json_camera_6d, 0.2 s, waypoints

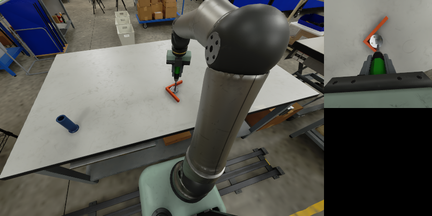R 80 -183 644, 1 58 82, 99 8 -8, 27. Base. Camera 550, 0 -60 -80
{"arm": {"position": [0.080, -0.183, 0.644], "rotation": [0.113, -0.813, 0.571, 0.993, 0.084, -0.077], "gripper": 0.027}, "base": [0.000, 0.000, 0.000]}

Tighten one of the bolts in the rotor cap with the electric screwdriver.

{"arm": {"position": [0.078, -0.181, 0.646], "rotation": [0.194, -0.802, 0.566, 0.981, 0.159, -0.111], "gripper": 0.000}, "base": [0.000, 0.001, 0.000]}
